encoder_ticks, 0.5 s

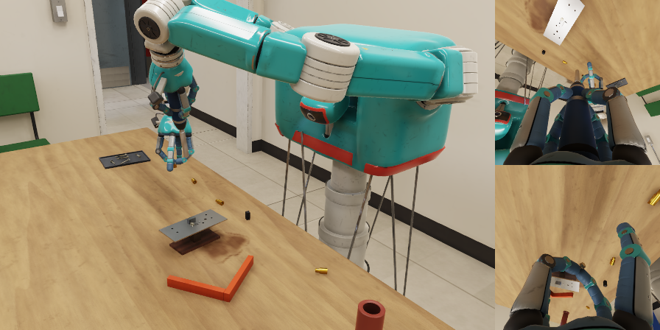R joints 110 62 -123 120 92 -34 -74, 427 -206 875, 15 23 -96, -83 56 0, 0, tips 0 -5 111, 76 0 122, 0 6 111, -75 0 122. L joints 98 20 -60 55 -65 93 60, 484 -46 1069, -28 -39 -88, 96 -4 -29, 23, tips 0 17 122, 18 0 122, 0 -20 122, -19 0 122. Torso joints 406. Base. Camera 860 783 1315, -51 -77 -38, -83 55 1
3299,2756,644,3413,3094,1657,1210,0,0,-5,111,76,0,122,0,6,111,-75,0,122,3166,2279,1361,2672,1311,3109,2731,23,0,17,122,18,0,122,0,-20,122,-19,0,122,406,0,0,2048

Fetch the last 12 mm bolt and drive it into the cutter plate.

3251,2834,662,3462,2965,1725,1667,0,0,0,108,76,0,121,0,-3,104,-75,0,122,3173,2257,1364,2640,1312,3102,2712,8,0,-11,101,-19,5,91,-2,17,92,20,5,88,406,0,0,2048
